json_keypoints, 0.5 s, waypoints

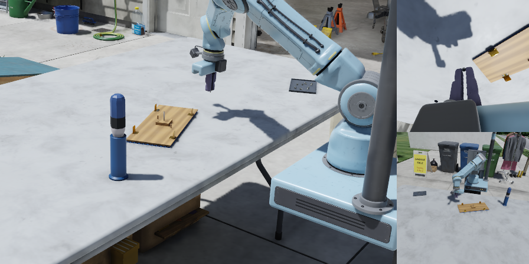R 611 -133 87, 4 0 -100, 4 100 0, 6. Base. Camera -467 1405 680, 55 -75 -37, -80 -60 4
{"arm": {"points": [606.3, -132.8, 207.2, 610.7, -145.9, 87.3, 611.7, -120.2, 87.2]}, "base": [0.0, 0.0, 0.000]}

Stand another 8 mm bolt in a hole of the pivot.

{"arm": {"points": [688.5, 58.1, 199.2, 657.5, 42.4, 83.9, 653.9, 62.4, 83.9]}, "base": [0.0, -0.1, 0.000]}
